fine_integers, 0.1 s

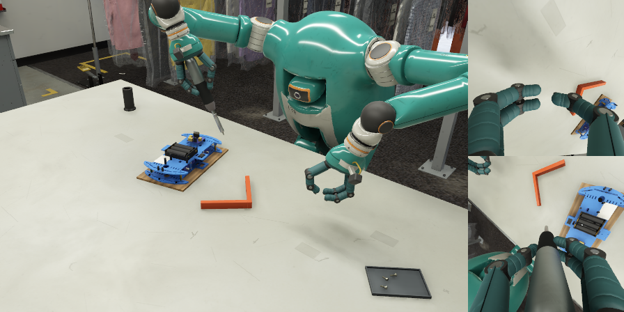R 500 -101 250, -19 34 -92, 58 -72 -39, 21, tips 0 -19 145, 12 19 146, -12 19 146. L 504 302 76, 21 -38 -90, 65 -63 42, 14, tips 0 16 129, 12 -15 131, -12 -15 131. Base. Camera 1273 739 651, -64 -60 -48, -68 73 0
49974,-10135,24972,-25924,-8978,959,2120,0,-1936,14518,1151,1912,14645,-1151,1876,14620,50442,30225,7562,24910,10147,735,1450,0,1649,12942,1151,-1496,13080,-1152,-1526,13098,0,0,0

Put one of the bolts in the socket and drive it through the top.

48357,-14344,24752,-26980,-9991,559,666,0,646,13306,1152,-400,13558,-1151,-109,13823,51247,32910,7087,24198,12925,185,1466,0,1672,12959,1151,-1459,13057,-1152,-1537,13090,0,4,-1
